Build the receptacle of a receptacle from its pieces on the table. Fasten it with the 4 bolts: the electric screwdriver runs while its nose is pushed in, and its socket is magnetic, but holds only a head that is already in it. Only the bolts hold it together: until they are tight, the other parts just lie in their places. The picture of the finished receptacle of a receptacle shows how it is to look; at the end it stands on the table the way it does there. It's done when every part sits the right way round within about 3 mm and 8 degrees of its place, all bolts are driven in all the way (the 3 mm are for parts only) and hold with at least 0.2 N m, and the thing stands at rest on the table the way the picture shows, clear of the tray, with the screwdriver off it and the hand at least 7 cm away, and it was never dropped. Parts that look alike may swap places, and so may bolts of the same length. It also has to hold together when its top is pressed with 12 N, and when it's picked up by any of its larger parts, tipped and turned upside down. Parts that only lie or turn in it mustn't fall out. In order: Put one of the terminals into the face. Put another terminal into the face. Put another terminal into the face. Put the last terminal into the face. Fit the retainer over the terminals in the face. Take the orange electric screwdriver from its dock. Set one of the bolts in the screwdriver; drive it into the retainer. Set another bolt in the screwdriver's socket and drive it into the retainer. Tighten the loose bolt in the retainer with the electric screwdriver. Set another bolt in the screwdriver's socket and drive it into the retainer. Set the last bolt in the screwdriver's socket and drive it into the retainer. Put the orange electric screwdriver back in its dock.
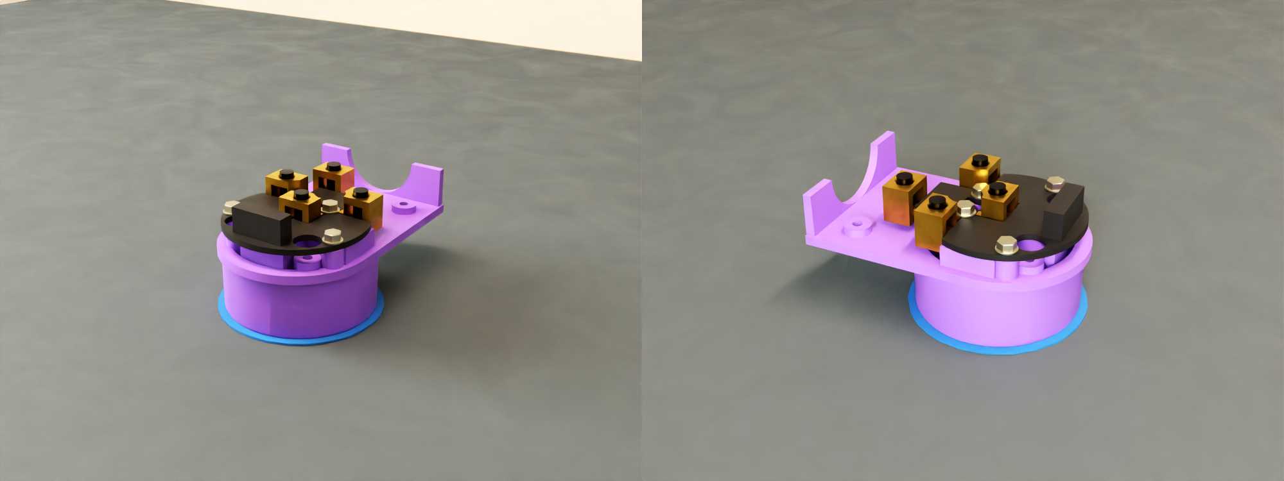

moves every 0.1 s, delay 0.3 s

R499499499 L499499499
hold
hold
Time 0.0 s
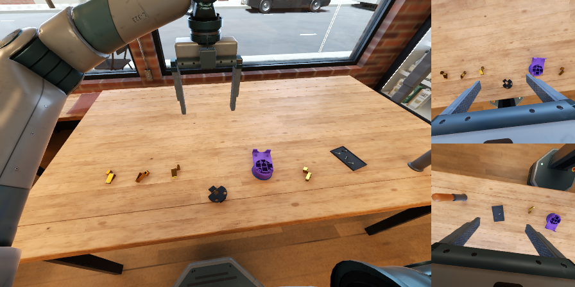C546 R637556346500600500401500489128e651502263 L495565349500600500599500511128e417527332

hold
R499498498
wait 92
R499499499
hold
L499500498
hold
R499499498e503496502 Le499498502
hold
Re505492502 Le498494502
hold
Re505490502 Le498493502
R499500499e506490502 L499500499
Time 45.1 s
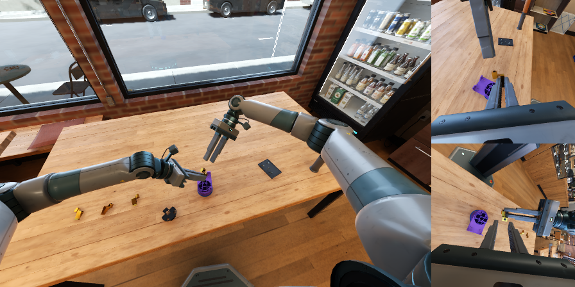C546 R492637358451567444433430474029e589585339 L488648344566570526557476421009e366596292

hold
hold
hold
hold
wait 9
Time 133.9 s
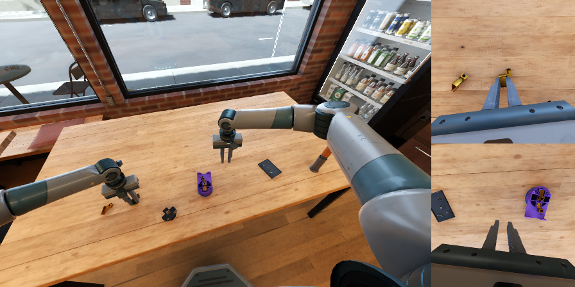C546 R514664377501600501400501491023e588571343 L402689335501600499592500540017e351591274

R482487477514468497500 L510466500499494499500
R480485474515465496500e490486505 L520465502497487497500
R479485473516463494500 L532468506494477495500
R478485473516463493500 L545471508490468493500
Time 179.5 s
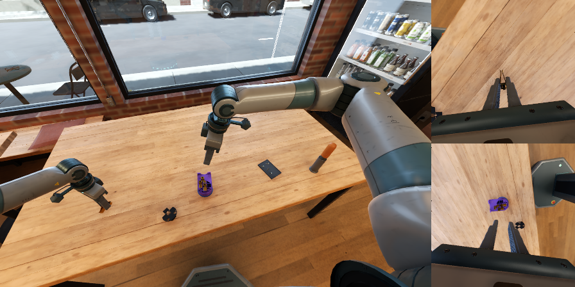C546 R492625349479598503485500401029e591553344 L374682328498600493409501542016e342582261

L563481512501519479500e508505519
R501500499 L567483513502520478500
L568484514503520477500
L568484514505519477500
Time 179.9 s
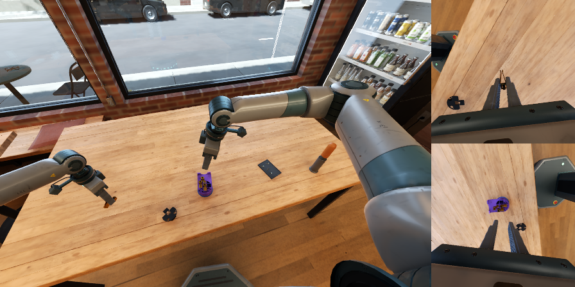C546 R491631349479598503485500401029e590558345 L385673330510599492416513553016e342581262

L567483513506519477500
L567483512507519477500
L568483511508518476500
L568483511509517476500
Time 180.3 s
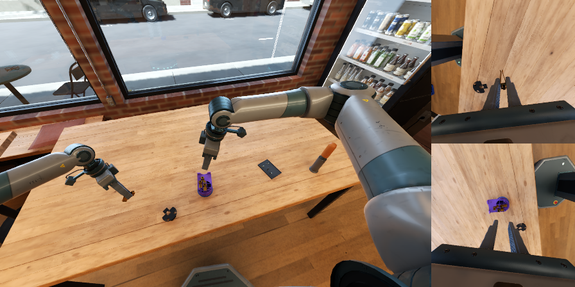C546 R490632349479598503485500401029e589558345 L407668334532594489436530571016e345583269

L567483511511516476500
L567482512512516476500
L566481513513515477500
L567481513514514477500
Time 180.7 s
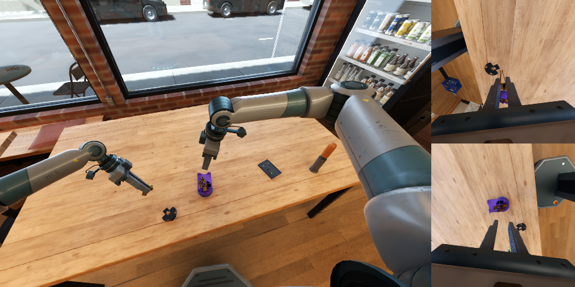C546 R490632349479598503485500401029e589558345 L428663338553584487461537584016e350590274

L567482513515513477500e529528518
L567483512516512476500
L566482512516511476500
L565484512516510477500
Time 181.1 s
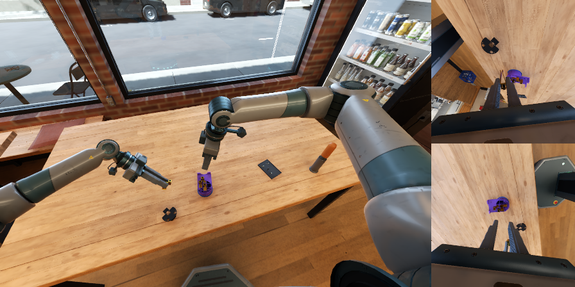C546 R490632349479598503485500401029e589558345 L450657342571569487487532594016e358598279

L563485512516508478500
L554487510514506482500
L542489508511504486500
R501499499 L526492504507502491500
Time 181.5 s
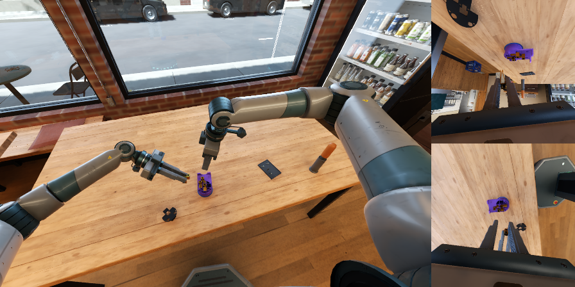C546 R490632349479598503485500401029e589558345 L471652346585550486506516598016e368609284

hold
hold
hold
hold
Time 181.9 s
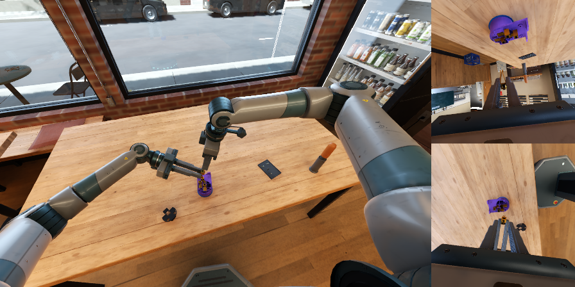C546 R490632349479598503485500401029e589558345 L486649349592536486514501599016e378617286

hold
hold
hold
hold
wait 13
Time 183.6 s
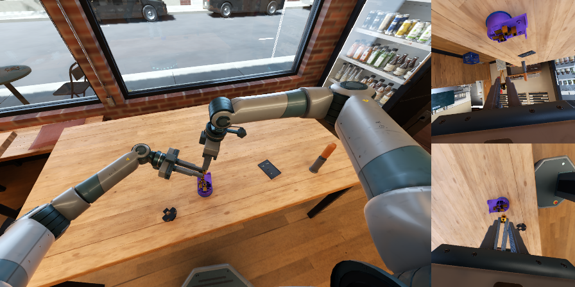C546 R490632349479598503485500401029e589558345 L487648349593535487514500599016e379618286

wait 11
R500502499
R499506499
R499513500500500501500
R498519500500499501500
R498523501e498513499
R497524500
R497520500
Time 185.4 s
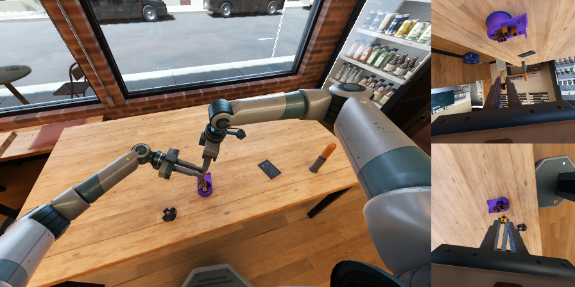C546 R490634349478598503485500401029e589559345 L487648349593535487514500599016e379618286

R497515499
R498509499
hold
hold
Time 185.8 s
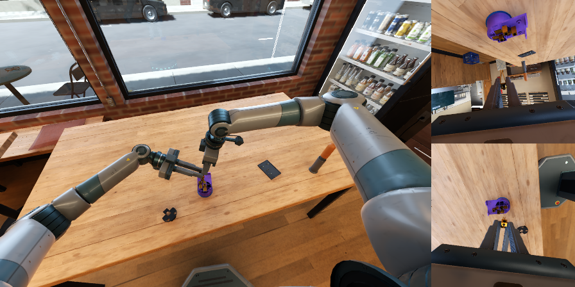C546 R489643349478598503486500401029e588564344 L487649349593535487514500599016e379618286

hold
R501499499500500501471
hold
R501499500
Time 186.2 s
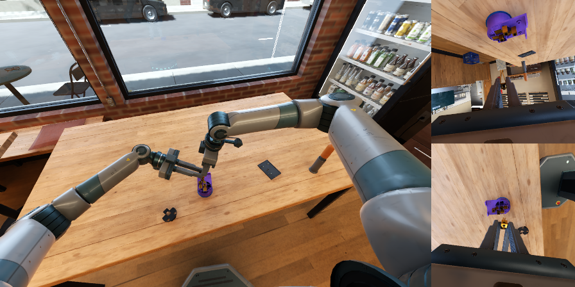C546 R489645349478597503486500401029e587566344 L487649349593535487514500599016e379618286

hold
hold
hold
hold
hold
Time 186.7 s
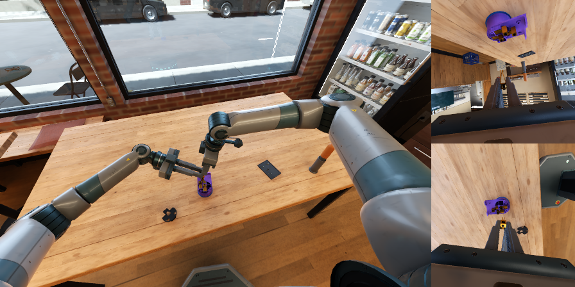C546 R488645349477597503487500401016e588566344 L487649349593535487514500599016e379618286

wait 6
L500499498501501500515
L500499498501501500511
hold
hold
hold
L500498499
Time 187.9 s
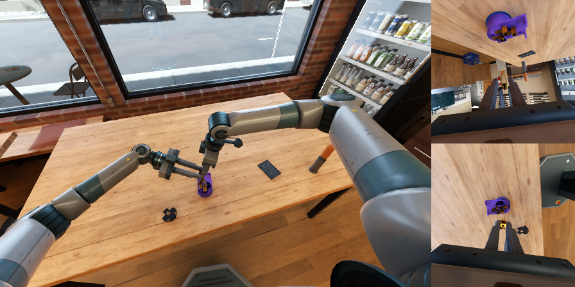C546 R489645349477597503486500401016e588566344 L487649349593535487514500599027e379618286

L496496500
L486492501
L475488503
L465485504
L462484504
L467487503
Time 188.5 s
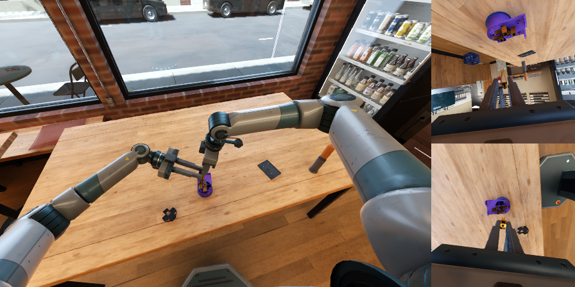C546 R489645349477597503486500401016e588566344 L486648349593535486515499599027e378617286

L476490501
hold
L495496500
hold
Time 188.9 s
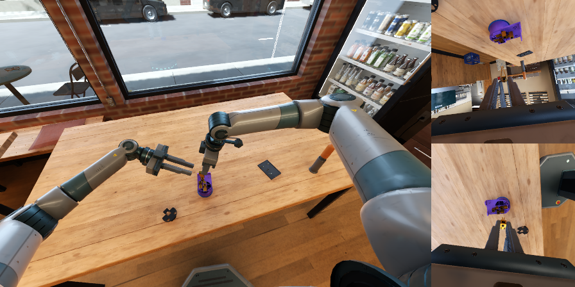C546 R489645349477597503486500401016e588566344 L474644351593535487514499599027e373613284

hold
hold
hold
hold
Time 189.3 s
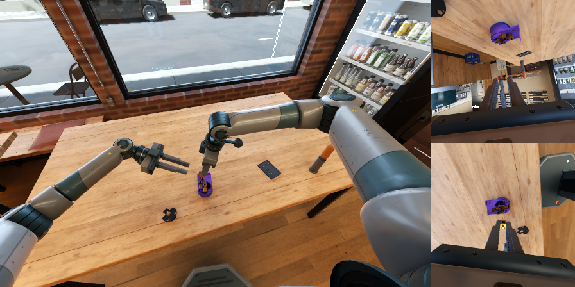C546 R489645349477597503486500401016e588566344 L471643351593535486515499599027e371612284

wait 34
R501501500500496499500 L498503496502500503500
R501502501500490498500 L494509493504501507505
R502506502500480497500 L487518486509503516500
R502509503499469497500 L479527481513506525500
R503513504498459496500 L472535474517509533500
R504515506497453497500 L467541470519511538500
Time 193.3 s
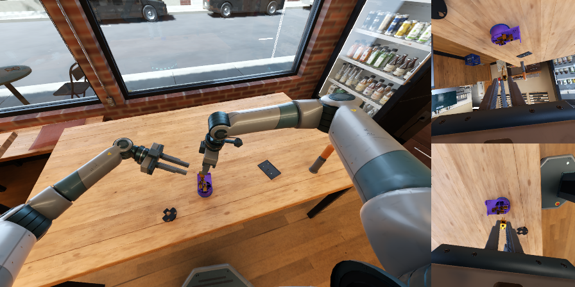C546 R489645349478598502490500400016e587566344 L470644351592538487515498599032e370612283

R504516506496449498500 L464545467520513541500
R504517507496447500500 L462546467519515542505
R504517507495447502500 L462546467517516543500
R504517507494447503500e473512503 L463545468514517543500
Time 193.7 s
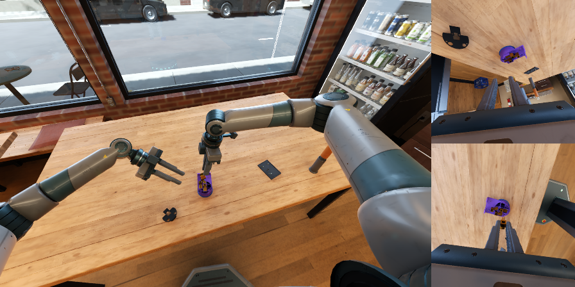C546 R489649351483598492530497405016e583566345 L462654344574566489525488596032e363604282

R504517508492447505500 L467541470512516541500
R504516507491448507500 L471534474509515537500
R503517506491452508500 L478524481506511528500
R503518505491458508500 L486515488504508519503
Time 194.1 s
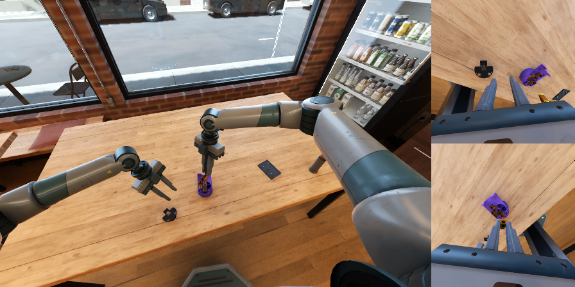C546 R491655354492597478578493438016e576570346 L450670333534594496548486587037e361599283

R502520504493468506500e473516498 L493508493502504511500
R502522503495478504500 L497504496501502506495e506500507
R502520502498488502500
R502517501
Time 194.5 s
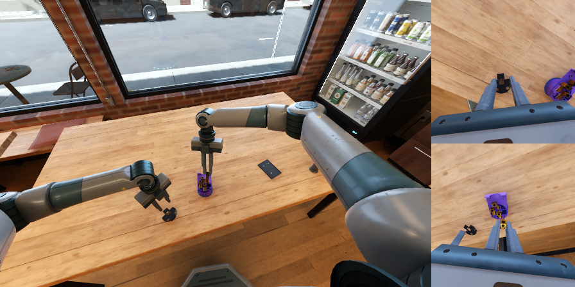C546 R491660356500594465599496489016e567575346 L442679326501600503562497578040e365601288

R501512499
R501506499
hold
hold
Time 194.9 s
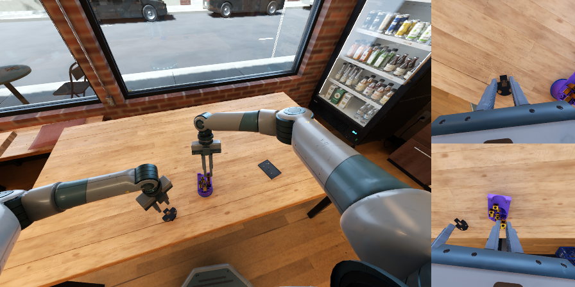C546 R492667357504592461600499508016e562579345 L441680325496600504564500577035e367601289

L501499499
hold
hold
hold
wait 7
